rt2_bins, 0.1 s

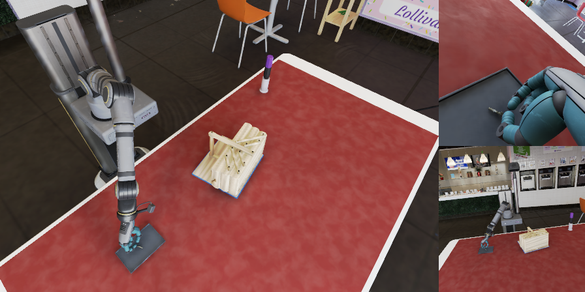R 601 -272 18, 24 10 -97, 30 -95 -2, 0, tips 14 31 90, 15 48 92, 5 37 62. Base. Camera 996 -296 946, -41 46 -79, 74 67 1

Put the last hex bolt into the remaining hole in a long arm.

0 130 129 123 128 128 135 255 128 128 128 128 128 128 128 128 128 128 128 128
